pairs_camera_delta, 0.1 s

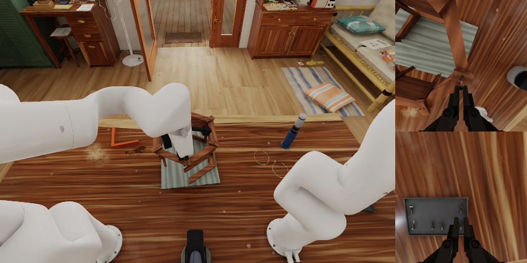R 685 178 809, -20 60 77, 18 -76 63, 8. L -56 79 679, 0 64 77, 41 70 -58, 6. Camera 804, 0 -64 -77

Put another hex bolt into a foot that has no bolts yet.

R: position x=-2 y=+1 z=+1 grip=+1 | L: position x=+1 y=+0 z=+1 grip=-6
